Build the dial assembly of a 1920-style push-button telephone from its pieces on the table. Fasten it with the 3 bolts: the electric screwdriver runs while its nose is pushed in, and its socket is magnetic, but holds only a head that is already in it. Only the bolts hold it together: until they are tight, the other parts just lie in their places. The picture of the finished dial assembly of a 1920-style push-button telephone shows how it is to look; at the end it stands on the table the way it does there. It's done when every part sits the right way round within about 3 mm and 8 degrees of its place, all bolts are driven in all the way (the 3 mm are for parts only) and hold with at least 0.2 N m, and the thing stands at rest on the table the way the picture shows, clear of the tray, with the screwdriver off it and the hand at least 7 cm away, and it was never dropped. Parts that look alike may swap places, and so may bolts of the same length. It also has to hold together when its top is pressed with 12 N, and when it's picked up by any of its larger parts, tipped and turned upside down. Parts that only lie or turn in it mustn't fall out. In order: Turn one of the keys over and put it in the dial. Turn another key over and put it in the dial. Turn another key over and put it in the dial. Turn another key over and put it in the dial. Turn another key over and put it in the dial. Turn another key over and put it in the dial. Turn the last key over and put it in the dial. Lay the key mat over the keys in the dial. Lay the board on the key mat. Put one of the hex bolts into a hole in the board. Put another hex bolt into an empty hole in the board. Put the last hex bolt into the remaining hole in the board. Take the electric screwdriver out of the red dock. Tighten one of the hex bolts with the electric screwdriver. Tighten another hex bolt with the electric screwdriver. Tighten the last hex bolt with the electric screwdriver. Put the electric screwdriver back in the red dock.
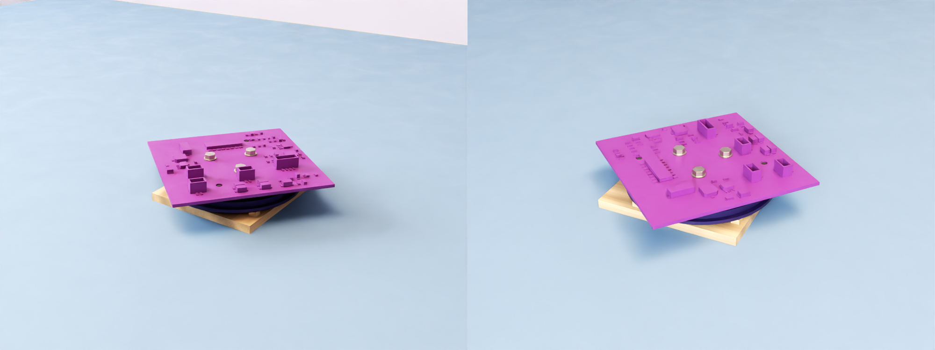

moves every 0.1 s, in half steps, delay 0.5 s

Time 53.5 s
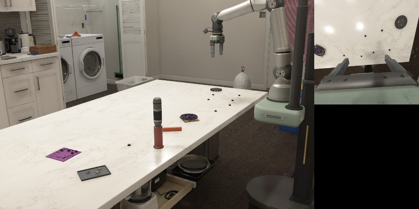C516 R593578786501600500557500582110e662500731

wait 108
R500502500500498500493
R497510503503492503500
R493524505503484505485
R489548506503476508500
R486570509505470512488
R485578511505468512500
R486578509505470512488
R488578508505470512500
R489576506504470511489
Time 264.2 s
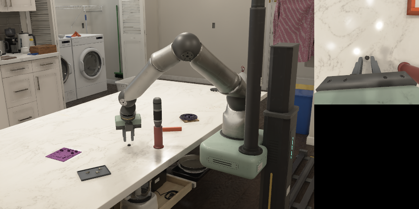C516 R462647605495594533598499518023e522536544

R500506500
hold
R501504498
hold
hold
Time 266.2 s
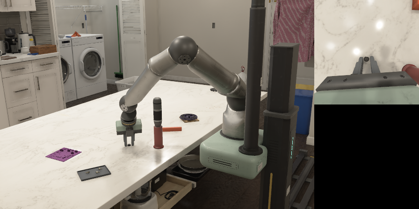C516 R463652605494594533598500518019e520538544

R500502500500500500497
hold
hold
R500500500
R500496500
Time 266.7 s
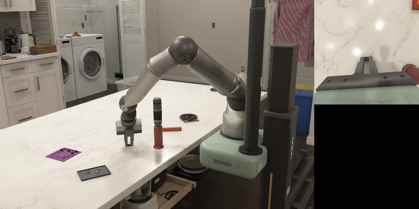C516 R462652605494594533598500518013e520538544

R500488500
R501478498
R501482498498500499497
hold
R499500502500500500500
R500500500
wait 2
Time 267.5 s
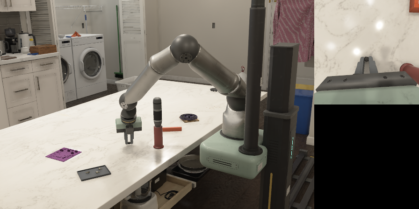C516 R463648605495594533598499518013e522536545

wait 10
R500498500
R500480500
R499458502
R500432503
R502414504
R502408510497502500500
R500408518496504499500
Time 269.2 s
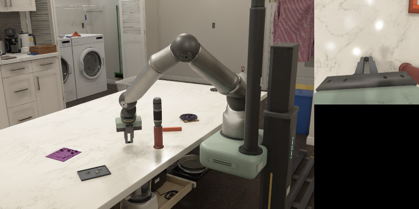C516 R463646605495594533598499518013e523535545

R501410530494506498500e524468524
R500414540493510499500
R499424552489512498500
R500432564487514497500
R499444571484516497500
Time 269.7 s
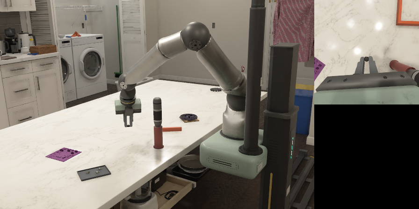C516 R463623608495595531599500517013e533524548

R499458574483518498500
R500470582482518500500
R501476586479518500500
R504486589477520501500
R504494589479520503500
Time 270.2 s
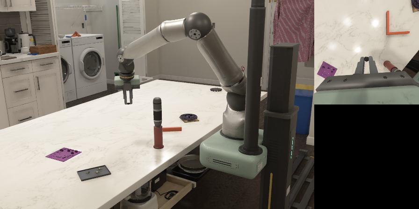C516 R463603623500598520600499505013e533518561

R504498589479520503500e459524573
R506500587478522504500
R514500584476524506500
R524498582478524507500
R533500574476526509500
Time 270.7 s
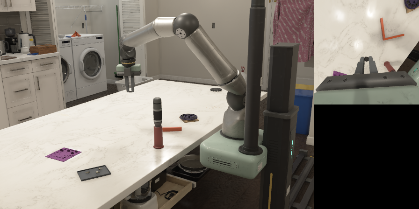C516 R464597646501600501599499486013e524520581

R543502567472528510500
R555502559474528512500e513506567
R564500551475528513500
R573500535476528516500
R581500526476526516500
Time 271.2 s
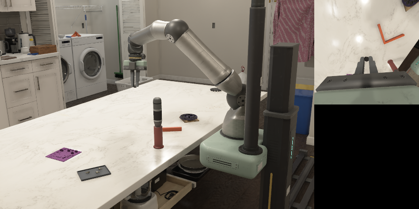C516 R470597669492597479593499464013e519526604

R584500513478524516500
R587500504481524515500e538478517
R589502496482522514500
R590504488482520514500
R588506484485520514500
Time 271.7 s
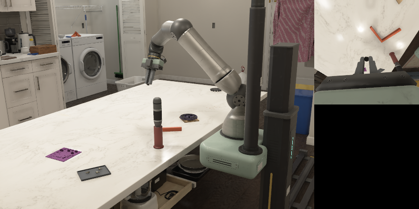C516 R489597681471587461580500441013e527524619

R587510480487520515500
R585516482487518515500
R584522486487518515500e524498527
R577534488488518514500
R573548490491516513500
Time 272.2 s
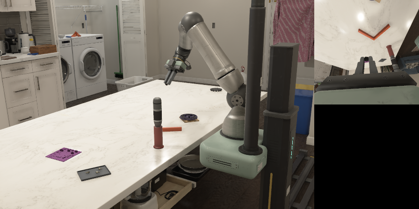C516 R513598679450574456566500425013e539517622

R566562489491514513500
R556570488492512512500
R543578490495510509500e496550568
R532584494498508506500
R522590496497506503500
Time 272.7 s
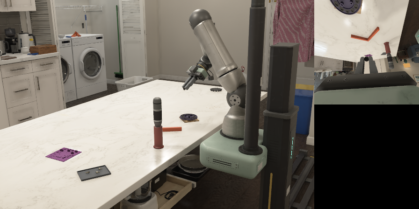C516 R536606674432561459551500414013e547517631

R515592498
R508596499e490574560
R504598498500500500500
R501570498
R500530500
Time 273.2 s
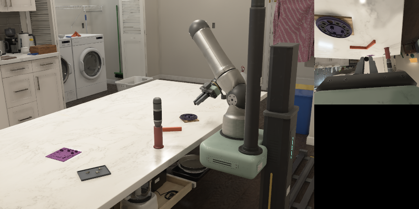C516 R547628671423553464543500410013e547531650

R500510500
R500508500
R500506500
R500504500
R500504500
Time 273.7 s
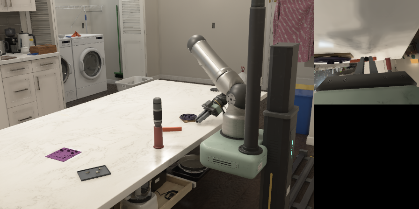C516 R548648671423552463543500410013e546547662

R498502499500500500513
R498502499
hold
hold
hold
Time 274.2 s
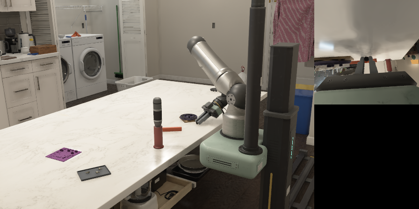C516 R548650671423552464543500410013e546548663

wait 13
R500498497
R500490497
R501482498502506491503e487478478
R502486501511522470500
R503494503518536449497
R504500501519542439500
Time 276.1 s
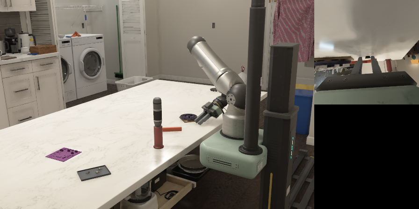C516 R548650671423552464543500410026e546547663

R506504502513540445497e440450389
R503506503508522470500
R500508503
R500508500
R498506499
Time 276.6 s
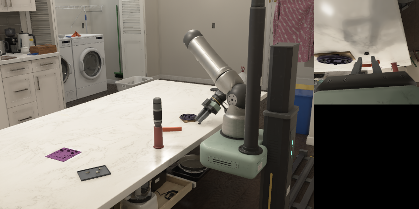C516 R548647671435574483524499403026e536533644

R500506500
hold
R500504500
hold
hold
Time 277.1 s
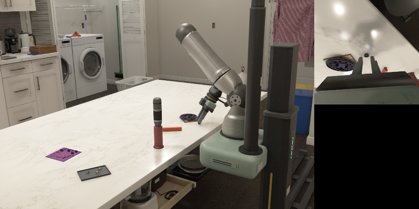C516 R548649671449586495510500400023e531531637

hold
hold
hold
hold
hold
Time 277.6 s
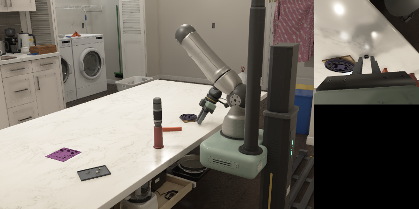C516 R548650671449586495510500401023e531532638

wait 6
R500502500500500500497
hold
R500500500500500500497
hold
R500500500500502500497
hold
R500500500500500500497
hold
R500498500
R500496500
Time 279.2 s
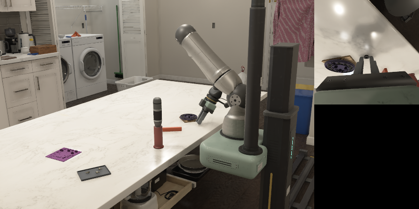C516 R548650671449586495510500401016e531532638

R500490500
R500482500
R498482499
hold
R500498500
hold
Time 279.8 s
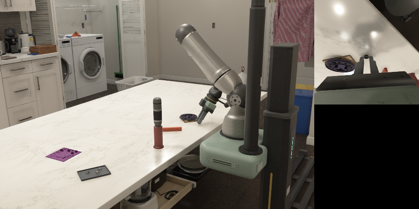C516 R548649671449586495510500400016e531531637

hold
hold
hold
hold
hold
hold
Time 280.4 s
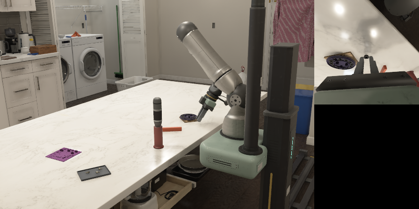C516 R548647671449586495510500400016e532529635

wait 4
R500500500500500500492
R502486504500498500492
R501468511500498500492
R498464530500492500500
R496470553498486499500e499508510
R497480567498482499500
R499490571500482500500
R499496568502484501500
R498500560502484501500
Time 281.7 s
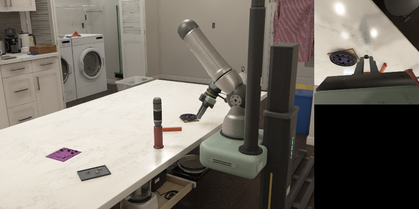C516 R548641674450586494513500401016e533526633

R499502547500488500500
R499504534500492500500e497524524
R501504517
R500502506
hold
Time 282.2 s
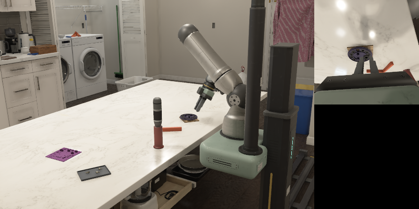C516 R549638692452586485529499404016e534533643

hold
hold
hold
hold
hold
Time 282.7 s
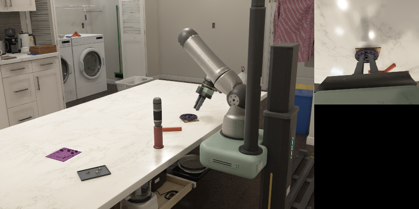C516 R549639697452586483533499405016e534537647

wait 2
R497504500
R491514498500498500500
R486524495
R484524494
R488520495500498500500
R494514498
R497510500
R500506500
R500504500
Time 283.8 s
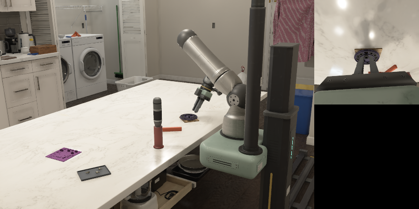C516 R546643696453586483533499406016e533539647

R500504500
R500504500
hold
R500502500
R499504502
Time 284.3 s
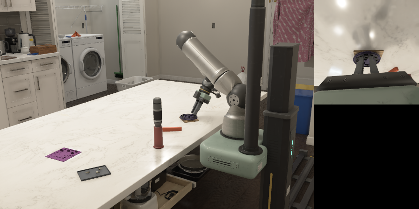C516 R545646696453586482534499406016e532540648

hold
hold
R498500499
hold
hold
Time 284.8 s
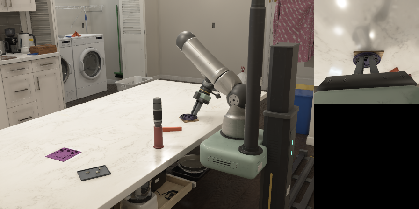C516 R545647696453586482534499406016e532541648

hold
hold
hold
R500500500500500500514
R500500500500500500506
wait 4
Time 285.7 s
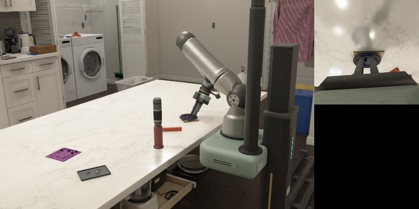C516 R545647696453586482534499406016e532541648

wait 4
R500498500
R503494500
R504492501500500500486
hold
R500498500
hold
R500500500
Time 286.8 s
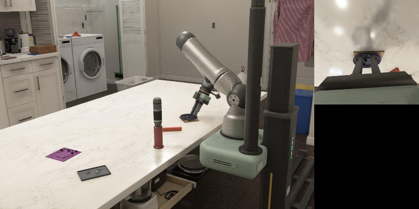C516 R545647696453586482534499406022e532540648

R500506500
R500508500
R500508500
R500506500
R500506500
hold
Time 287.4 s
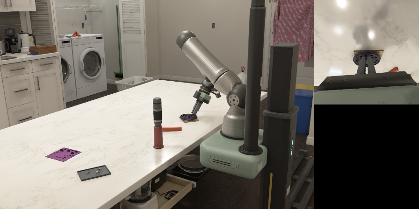C516 R545646696453586482534499406005e532540648

hold
hold
hold
hold
hold
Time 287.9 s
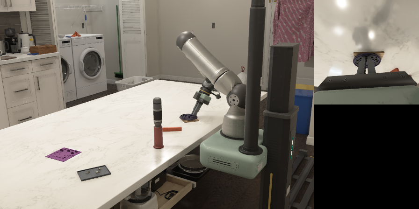C516 R545647696452586482534500406005e532541649

hold
hold
hold
hold
hold
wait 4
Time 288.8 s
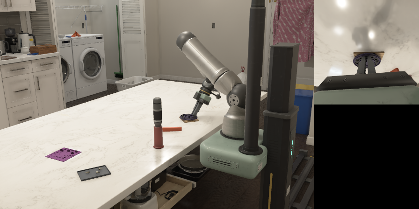C516 R545647696452586482534500406006e532541649

hold
hold
hold
hold
hold
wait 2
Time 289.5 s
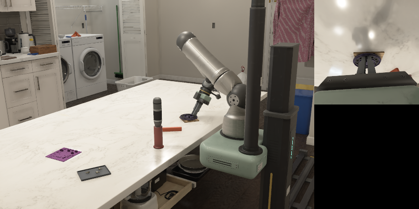C516 R545647696452586482534500406006e532541649

hold
hold
hold
hold
hold
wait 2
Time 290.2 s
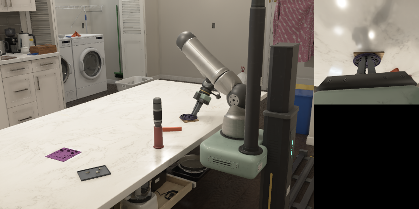C516 R545647696452586482534500406006e532541649

hold
hold
hold
hold
hold
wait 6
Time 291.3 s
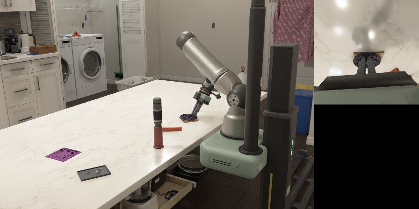C516 R545647696452586482534500406006e532541649

hold
hold
hold
hold
hold
